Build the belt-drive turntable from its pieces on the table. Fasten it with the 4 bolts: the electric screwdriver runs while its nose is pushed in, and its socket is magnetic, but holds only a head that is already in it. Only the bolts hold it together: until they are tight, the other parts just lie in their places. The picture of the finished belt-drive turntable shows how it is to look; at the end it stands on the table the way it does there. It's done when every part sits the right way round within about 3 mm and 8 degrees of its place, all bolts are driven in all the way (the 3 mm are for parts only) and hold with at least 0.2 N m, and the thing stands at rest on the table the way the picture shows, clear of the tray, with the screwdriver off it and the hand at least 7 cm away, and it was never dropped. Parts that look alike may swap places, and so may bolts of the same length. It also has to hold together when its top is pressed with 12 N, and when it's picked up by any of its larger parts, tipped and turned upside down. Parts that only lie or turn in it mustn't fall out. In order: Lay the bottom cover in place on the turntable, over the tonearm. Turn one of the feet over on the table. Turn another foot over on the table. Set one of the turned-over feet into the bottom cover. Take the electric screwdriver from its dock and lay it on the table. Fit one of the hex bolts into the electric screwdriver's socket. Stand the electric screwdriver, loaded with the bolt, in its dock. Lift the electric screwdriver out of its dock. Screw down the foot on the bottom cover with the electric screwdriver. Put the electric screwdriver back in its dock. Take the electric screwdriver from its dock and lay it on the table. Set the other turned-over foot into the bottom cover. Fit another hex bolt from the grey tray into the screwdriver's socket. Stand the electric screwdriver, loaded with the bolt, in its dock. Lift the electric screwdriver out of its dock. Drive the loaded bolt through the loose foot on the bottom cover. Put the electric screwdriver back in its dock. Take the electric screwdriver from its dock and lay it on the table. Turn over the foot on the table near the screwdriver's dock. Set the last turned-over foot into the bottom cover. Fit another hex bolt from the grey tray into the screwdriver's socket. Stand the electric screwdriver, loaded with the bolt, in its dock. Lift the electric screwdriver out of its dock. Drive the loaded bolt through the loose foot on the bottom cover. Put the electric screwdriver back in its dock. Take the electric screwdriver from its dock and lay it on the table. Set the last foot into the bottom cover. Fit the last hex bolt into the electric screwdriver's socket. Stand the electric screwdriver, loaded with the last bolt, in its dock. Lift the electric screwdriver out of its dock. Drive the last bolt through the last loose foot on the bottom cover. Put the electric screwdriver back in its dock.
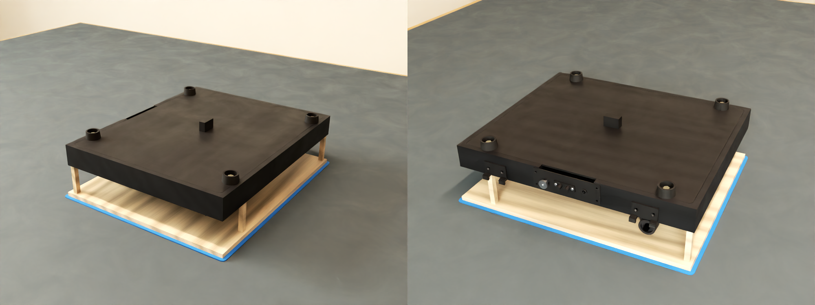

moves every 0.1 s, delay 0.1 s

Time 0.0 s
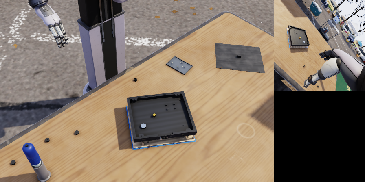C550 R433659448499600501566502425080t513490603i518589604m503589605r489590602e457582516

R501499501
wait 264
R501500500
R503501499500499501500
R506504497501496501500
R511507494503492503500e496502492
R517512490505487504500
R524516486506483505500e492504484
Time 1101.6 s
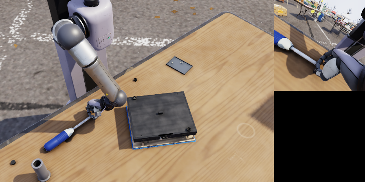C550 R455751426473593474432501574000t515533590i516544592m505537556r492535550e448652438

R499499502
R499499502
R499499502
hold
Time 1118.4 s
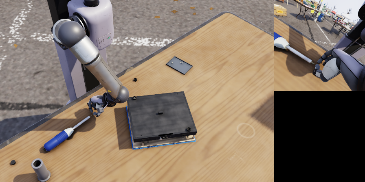C550 R457748429473593474432501574008t514525591i515554592m505536560r492534553e448649440

R502445502m500500502
R501440502t500497500
R501443502t500499499
R501451502
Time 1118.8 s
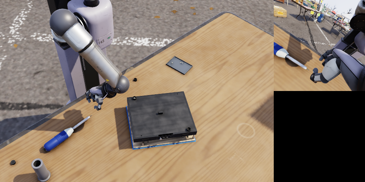C550 R458731429473593474432501574017t514518591i514560592m505536562r492534556e441640446

R501462501
R501473501
R501484501
hold
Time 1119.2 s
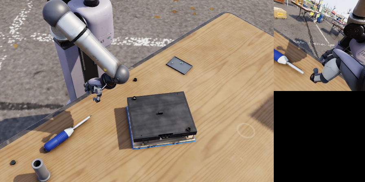C550 R458721429473593474433501574018t514518590i514560592m505536562r492534556e437636449

R500496501
hold
R500499501
hold
hold
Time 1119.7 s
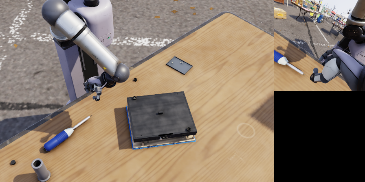C550 R458720429473593474433501574018t514518590i514560592m505536562r492534556e437636450

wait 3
Rt500498503i499503504m500500504r500499501
Rt500491510i500512511m499504519r500498511
Rt500480513i501522512m498524537r499507532
Rt500477509i503521507m498544536r498538544
Rt500482503i504515501m499544522r498552534
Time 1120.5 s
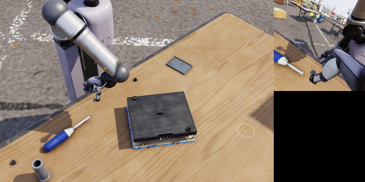C550 R458720429473593474433501574046t514504603i514579604m504548592r491535579e437636450

Rt499491500m500531507r499543514
Rt499495499m500515500r500523501
Rr500511498
hold
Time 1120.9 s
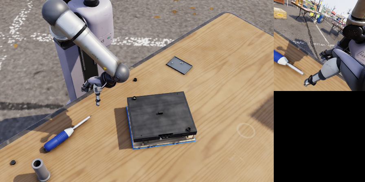C550 R458720429473593474433501574080t513490603i517589604m503588606r490585604e437636450

hold
hold
Rr500501500
B497497500
B490490500
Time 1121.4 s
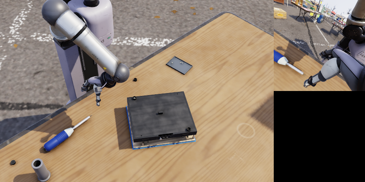C550 R458720429473593474433501574080t513490603i517589604m503589605r489590602e436636450

B479480500
B469470500
B461462500
B456457500
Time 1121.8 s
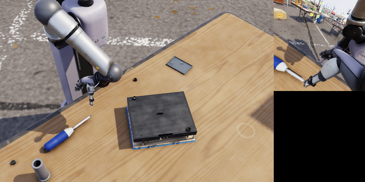C550 R445720430473593474433501574080t513489603i517589604m503589605r489590602e420636451

B454455500
B454456500
B458459500
B464465500
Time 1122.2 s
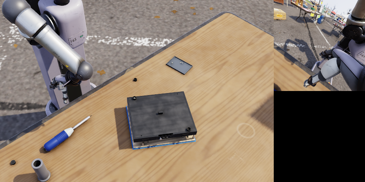C550 R419720432473593474433501574080t513489603i517589604m503589605r489590602e395636453

B472473500
B482483500
hold
hold
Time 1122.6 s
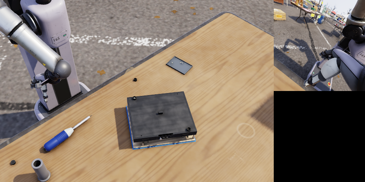C550 R404720433473593474433501574080t513489603i517589604m503589605r489590602e384636454

hold
hold
hold
hold
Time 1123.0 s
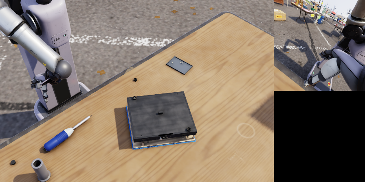C550 R405720433473593474433501574080t513489603i517589604m503589605r489590602e384636454

hold
hold
hold
hold
hold
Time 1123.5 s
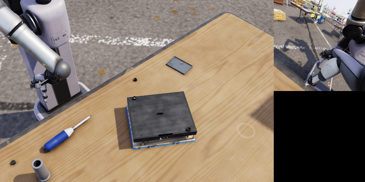C550 R405720433473593474433501574080t513489603i517589604m503589605r489590602e384636454

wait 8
R501500500498502500500
R502502498495504499500e497502496
R502504496492506499500e494504493
R503506494488509498500e490507490
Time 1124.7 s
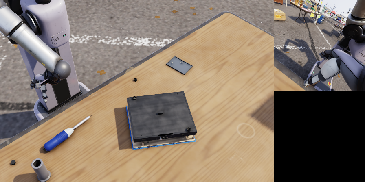C550 R405721433473592473434503575080t513489603i517589604m503589605r489590602e383636453

R504507493485513497500e488509488
R506509491482517495500e485511487
R508510490480520494500e483513485
R509511488477524492500e480515483
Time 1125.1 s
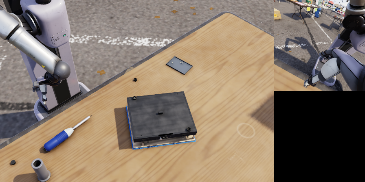C550 R406723430471588462445517582080t513489603i517589604m503589605r489590602e379639449

R510512487476529490500e478518482
R512512487475533488500e475520481
R514513487475538486500e473523481
R515512487475542484500e472525482
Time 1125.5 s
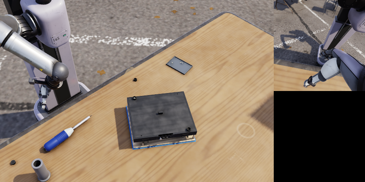C550 R409727425467580450473543586080t513489603i517589604m503589605r489590602e373645443

R516512486476547482500e470527483
R517511486478551480500e469529485
R519509486481554478500e468530486
R520507485484556476500e467532489
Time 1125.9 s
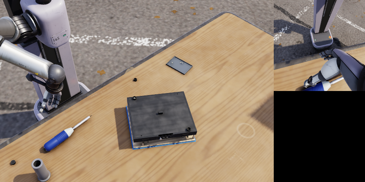C550 R414730421457575449523564574080t513489603i517589604m503589605r489590602e364653438

R520505484487558474500e466532491
R519503483491559473500e466533493
R518500481494559472500e466532496
R517497479497558471500e468532498
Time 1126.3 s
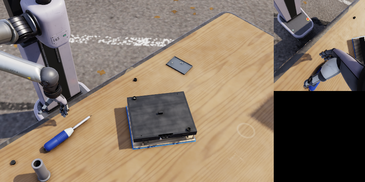C550 R420732416452581467574558535080t513489603i517589604m503589605r489590602e354663436

R516494478500556471500e469531501
R513492477502553471500
R511490477504549472500e473528504
R508489477505545474500
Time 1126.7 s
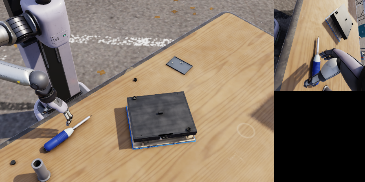C550 R425731410466594492593532484080t513489603i517589604m503589605r489590602e345671436

R506488478505541475500e478524505
R503488479505536477500
R502489482505531480500
R500490485505525483500
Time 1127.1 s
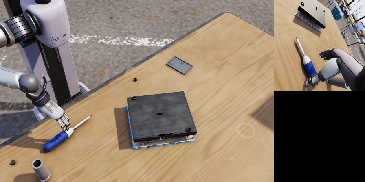C550 R427728404492599506584510446080t513489603i517589604m503589605r489590602e339678438

R500492488504519487500
R500493491503513490500
R500496495502508494500
hold
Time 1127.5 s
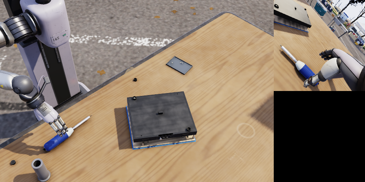C550 R427726400507599511572502430080t513489603i517589604m503589605r489590602e336680439

R500499500500502499500
hold
hold
hold
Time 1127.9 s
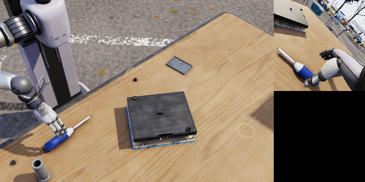C550 R427726399509599511570501429080t513489603i517589604m503589605r489590602e336680439

hold
hold
hold
hold
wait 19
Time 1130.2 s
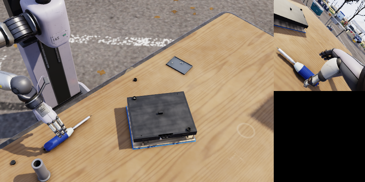C550 R427726399509599511570501429080t513489603i517589604m503589605r489590602e336680439

hold
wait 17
R501503500t500514501i500487501m500491500r500491500e500505500
R501509501t500517501i500484501m500487500r500488500
R501519501m500487500r500489500
